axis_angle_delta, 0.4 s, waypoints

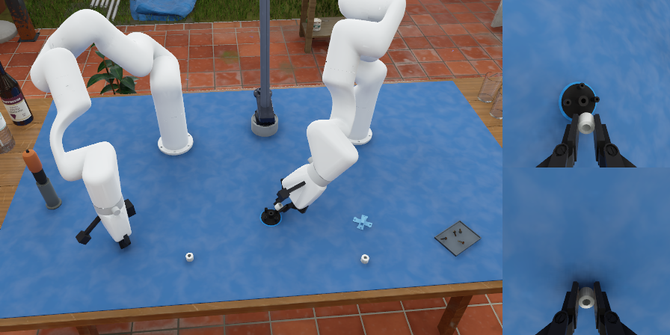R 485 -464 28, 0 0 -100, -83 -56 0, 20. L 411 14 48, -6 -58 -81, -81 -44 38, 19. Camera 1238 -154 1045, -70 6 -71, 8 100 0

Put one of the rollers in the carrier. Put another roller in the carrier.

right position: 0.0 0.0 0.0; gripper: 0.0
left position: 0.0 0.1 -0.2; rotation: 0.98 -0.17 0.10 0.3; gripper: 0.0
